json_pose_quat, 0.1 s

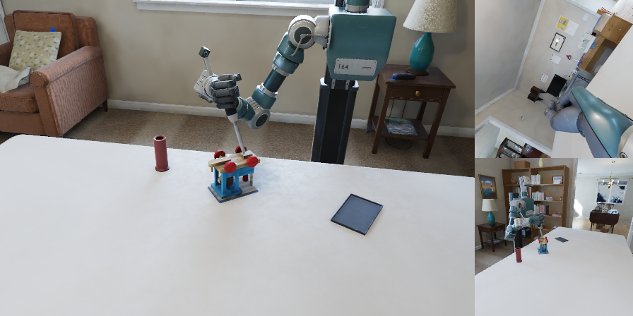R 475 -308 330, 34 91 26, 93 -36 3, 0, tips 36 65 102, 21 41 65, 5 39 66, -9 33 65, -22 31 65. Base. Camera 1398 -189 662, -85 -13 -51, -16 99 1
{"arm": {"position": [0.475, -0.308, 0.330], "rotation": [0.441, -0.495, -0.357, -0.658], "gripper": 0.000, "thumb": [0.036, 0.065, 0.102], "index": [0.021, 0.041, 0.065], "middle": [0.005, 0.039, 0.066], "ring": [-0.009, 0.033, 0.065], "little": [-0.022, 0.031, 0.065]}, "base": [0.000, 0.000, 0.000]}

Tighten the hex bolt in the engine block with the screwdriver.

{"arm": {"position": [0.478, -0.298, 0.329], "rotation": [0.433, -0.510, -0.368, -0.646], "thumb": [0.034, 0.068, 0.100], "index": [0.021, 0.046, 0.055], "middle": [0.005, 0.044, 0.054], "ring": [-0.010, 0.040, 0.046], "little": [-0.023, 0.040, 0.046]}}
